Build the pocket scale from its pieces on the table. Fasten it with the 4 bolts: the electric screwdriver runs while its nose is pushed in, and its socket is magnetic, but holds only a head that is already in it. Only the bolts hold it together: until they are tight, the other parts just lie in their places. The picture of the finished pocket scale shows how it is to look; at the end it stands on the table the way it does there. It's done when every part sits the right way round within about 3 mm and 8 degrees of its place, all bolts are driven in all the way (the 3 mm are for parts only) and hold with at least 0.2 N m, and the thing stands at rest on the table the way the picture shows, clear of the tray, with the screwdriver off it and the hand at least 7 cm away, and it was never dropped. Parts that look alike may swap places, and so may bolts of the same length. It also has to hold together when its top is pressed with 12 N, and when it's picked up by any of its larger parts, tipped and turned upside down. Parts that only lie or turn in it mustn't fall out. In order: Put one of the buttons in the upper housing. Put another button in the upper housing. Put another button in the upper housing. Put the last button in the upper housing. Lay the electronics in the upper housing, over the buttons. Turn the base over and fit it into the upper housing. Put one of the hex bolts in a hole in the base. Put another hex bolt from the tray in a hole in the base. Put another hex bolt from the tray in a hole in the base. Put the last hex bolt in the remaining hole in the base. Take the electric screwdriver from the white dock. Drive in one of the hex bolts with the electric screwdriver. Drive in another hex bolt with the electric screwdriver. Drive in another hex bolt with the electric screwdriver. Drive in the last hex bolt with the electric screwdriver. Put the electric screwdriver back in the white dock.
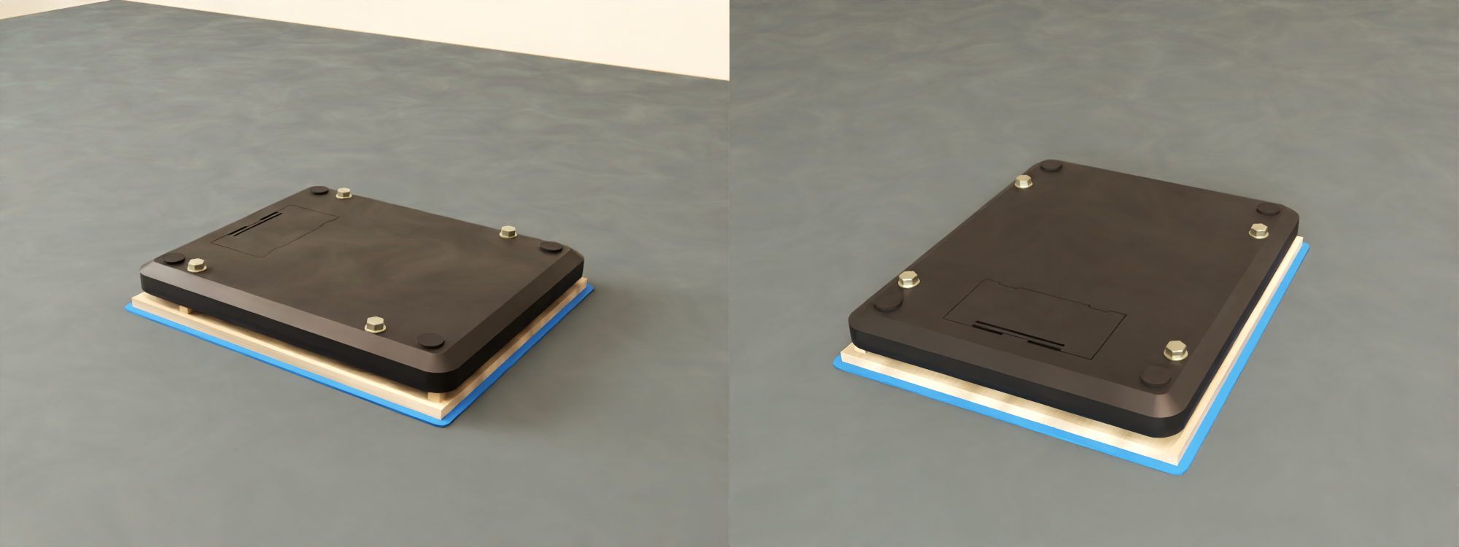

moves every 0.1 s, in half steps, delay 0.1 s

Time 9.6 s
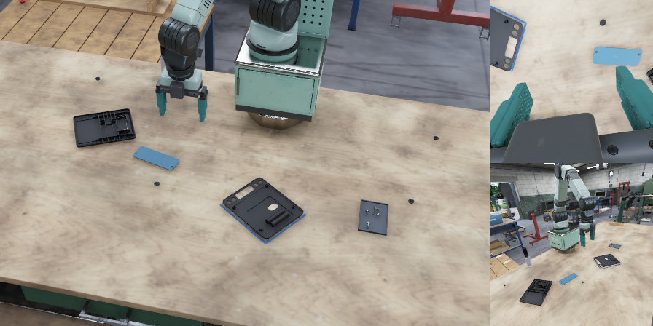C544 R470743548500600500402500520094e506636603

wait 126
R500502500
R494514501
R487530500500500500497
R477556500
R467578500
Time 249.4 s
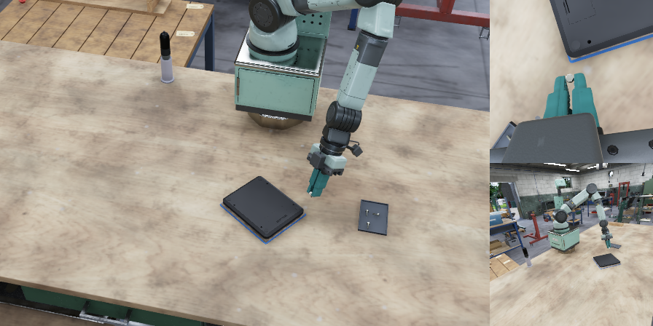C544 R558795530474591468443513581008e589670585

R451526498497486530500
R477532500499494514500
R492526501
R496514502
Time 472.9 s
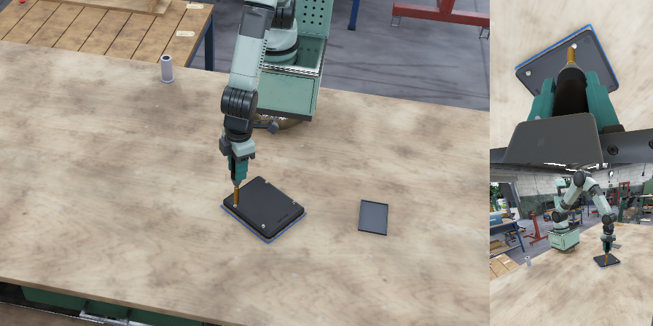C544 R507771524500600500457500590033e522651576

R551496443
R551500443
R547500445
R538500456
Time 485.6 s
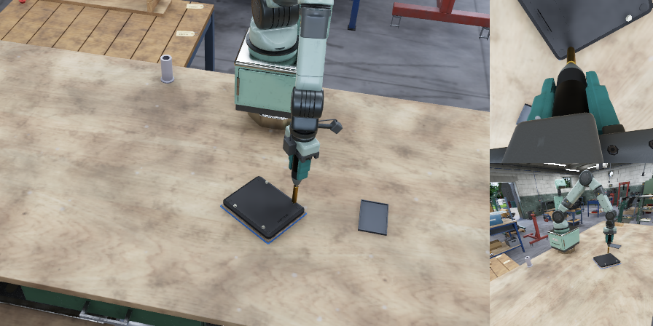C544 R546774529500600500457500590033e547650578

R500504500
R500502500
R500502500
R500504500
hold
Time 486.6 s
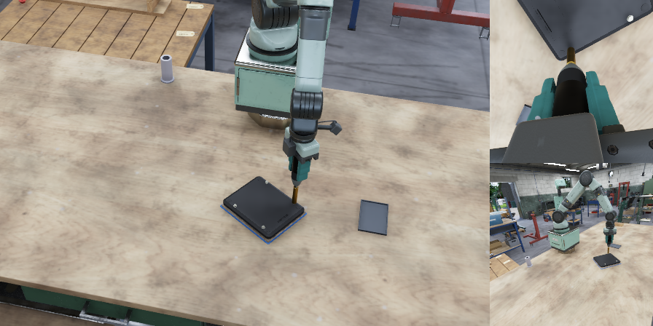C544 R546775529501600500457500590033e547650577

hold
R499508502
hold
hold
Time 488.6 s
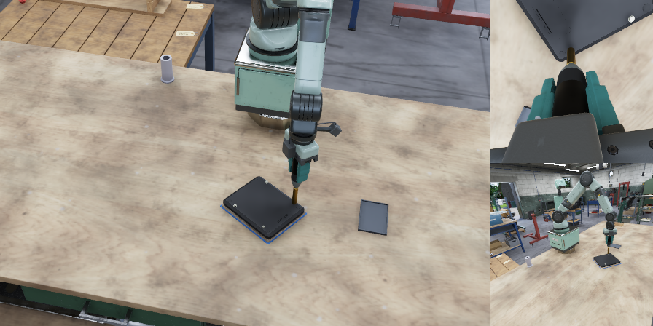C544 R546776529501600500457500590033e547651576

hold
R499508502
hold
hold
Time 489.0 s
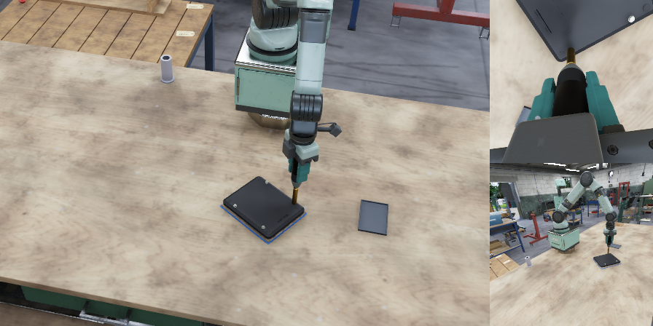C544 R546777529501600500457500590033e547651576

R500508500
hold
hold
R499508502
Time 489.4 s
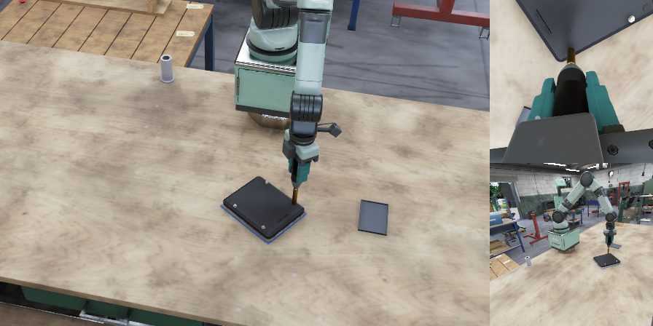C544 R546777529501600500457500590033e547652576

hold
hold
R500508500
hold
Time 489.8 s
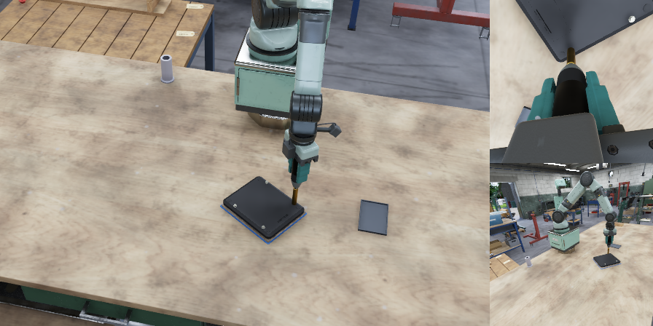C544 R546777529501600500457500590033e547652576

hold
R499508502
hold
hold
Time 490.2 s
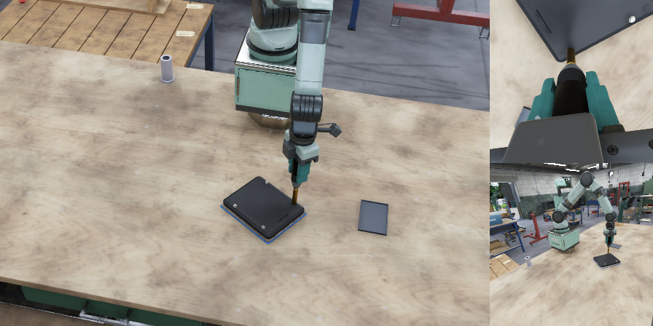C544 R546777529501600500456500590033e547652576

Re517508498
hold
hold
R499504502
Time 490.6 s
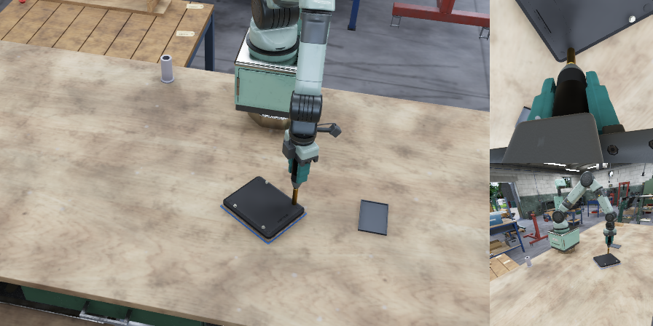C544 R546777529501600500457500590033e549652576

R499494502
R499484502
R499474502
R487466510
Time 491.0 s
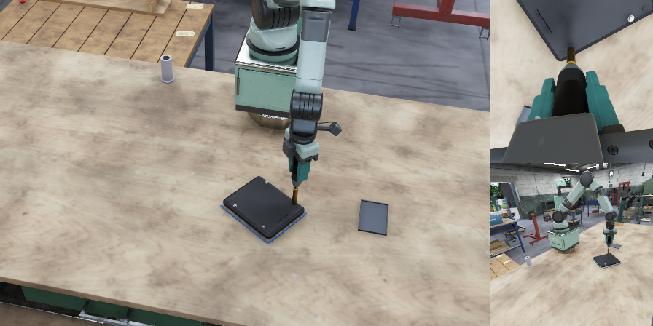C544 R546776529501600499457501590033e549651577

R469470527
R452484544
R441494551
R440498552
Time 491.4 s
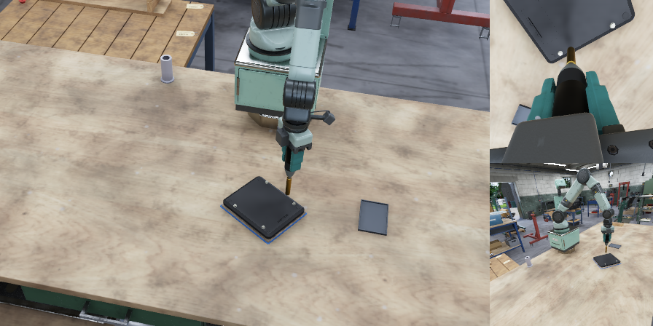C544 R540770535500600500457500590033e545646582

R443500552
R452500544
R468500529
R481498515
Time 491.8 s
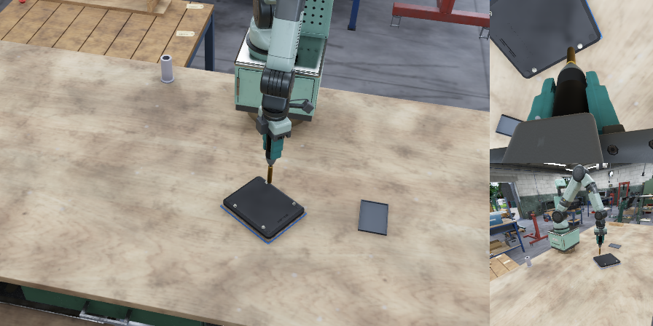C544 R528770545500600500457500590033e537642586

R492498507
hold
hold
hold
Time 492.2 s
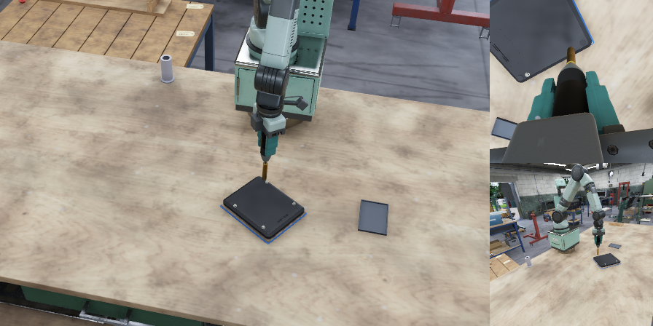C544 R525770547500600500457500590033e536641587

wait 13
R503500502
R506502502
R508504503
R508506503
R506506502
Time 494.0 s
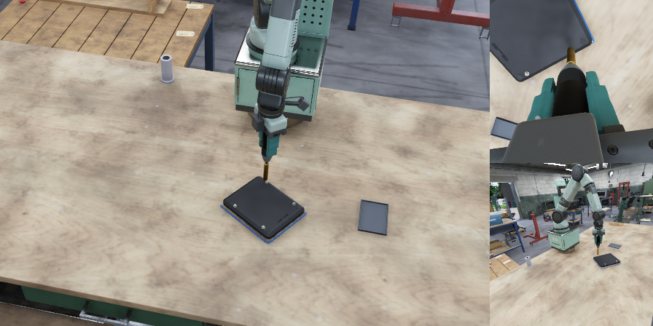C544 R526771547500600500457500590033e536641586

R504506501
R502508501
R502508501
R500506500
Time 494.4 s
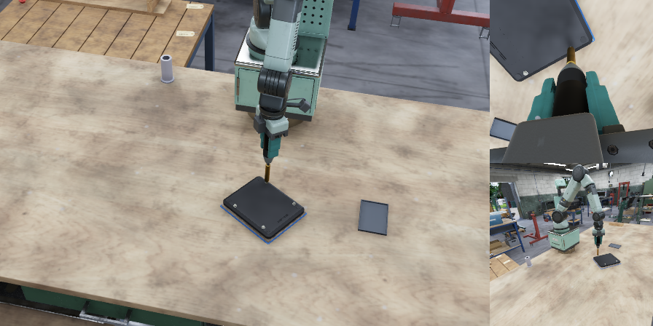C544 R527773548500600500457500590033e537642585

R500504500
R500504500
R500504500
R500502500
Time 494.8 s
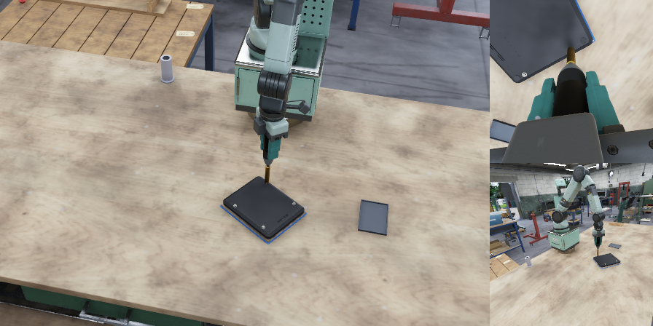C544 R527774548500600500457500590033e537643584

R500502500
hold
R500504500
R500506500
hold
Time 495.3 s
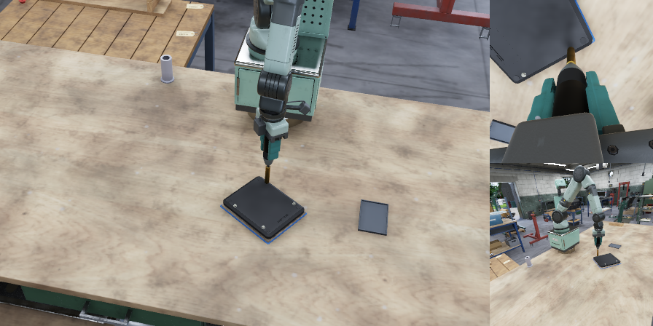C544 R527775548500600500457500590033e537643584

R500506500
hold
R500506500
R500506500
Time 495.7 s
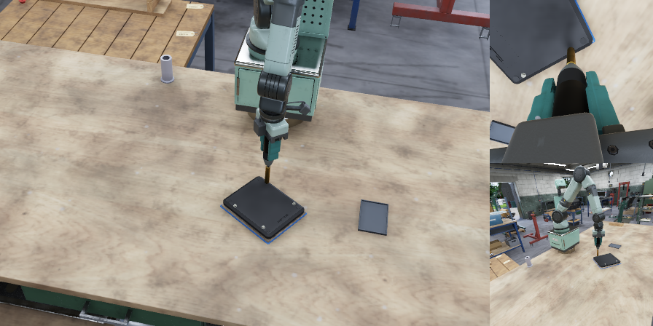C544 R527775548500600500457500590033e537644583

R500508500
hold
hold
R500508500
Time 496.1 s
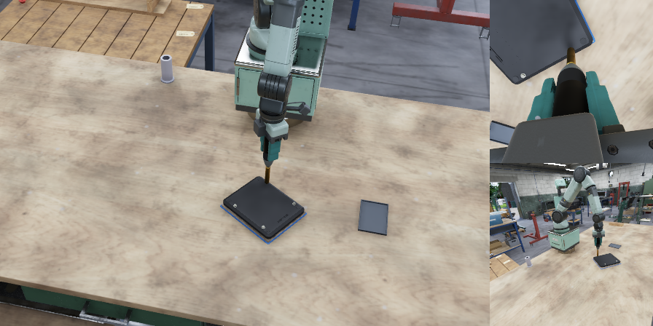C544 R527776548500600500457500590033e537644583

hold
hold
hold
hold
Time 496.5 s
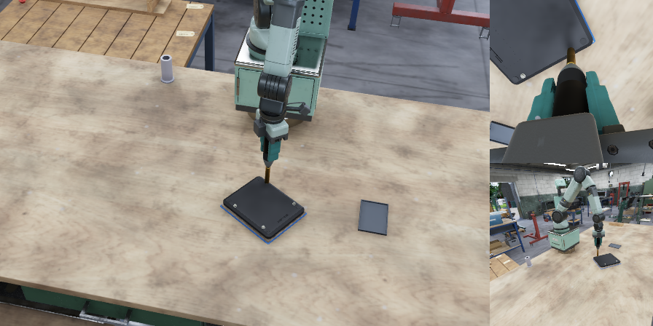C544 R527776548500600500456500590033e537644583

R500508500
hold
hold
hold
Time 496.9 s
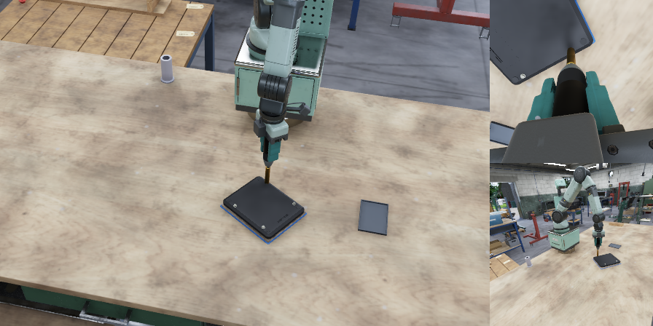C544 R527776548500600500456500590033e537644583

R500508500
hold
hold
hold
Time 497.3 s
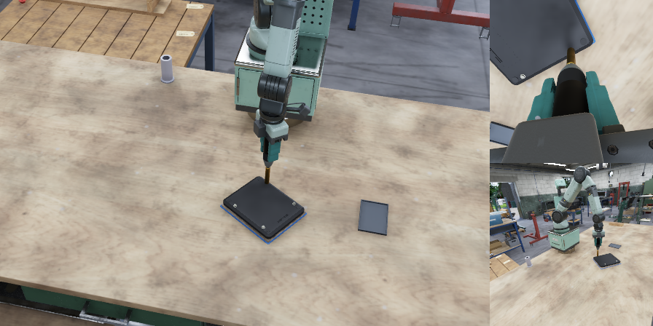C544 R527776548500600500456500590033e537644583

R500508500
hold
hold
hold
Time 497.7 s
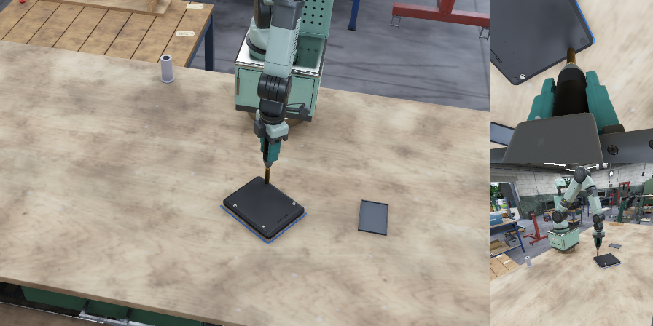C544 R528776548500600500456500590033e537644582

hold
R500508500
hold
hold
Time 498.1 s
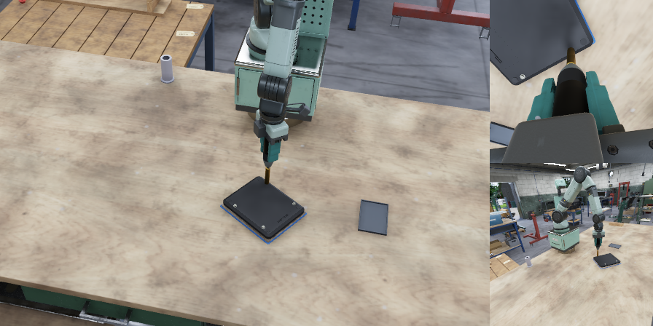C544 R528777548500600500456500590033e537644582

hold
R500508500
hold
hold
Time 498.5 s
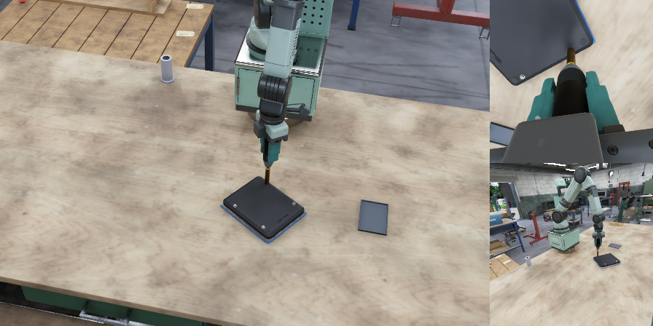C544 R528777548500600500456500590033e537645582

hold
R500508500
hold
hold
